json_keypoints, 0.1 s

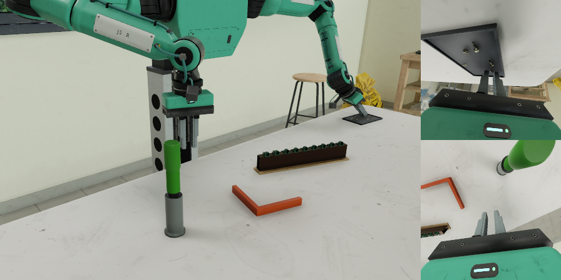R 505 -398 171, 0 0 -100, -36 -93 0, 15. L 415 628 22, 32 60 -73, -88 47 0, 11. Base. Camera 1161 -896 500, -70 61 -36, 65 76 0
{"right": {"points": [504.9, -397.9, 291.4, 511.0, -381.7, 171.3, 498.3, -414.8, 171.5]}, "left": {"points": [376.4, 556.0, 109.3, 400.9, 635.5, 21.5, 428.3, 621.0, 21.5]}, "base": [0.0, 0.0, 0.000]}

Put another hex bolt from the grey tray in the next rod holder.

{"right": {"points": [504.8, -398.1, 291.4, 510.9, -381.9, 171.3, 498.2, -415.0, 171.4]}, "left": {"points": [375.7, 556.1, 106.4, 400.2, 635.6, 18.5, 427.6, 621.2, 18.6]}, "base": [-0.1, 0.2, 0.000]}
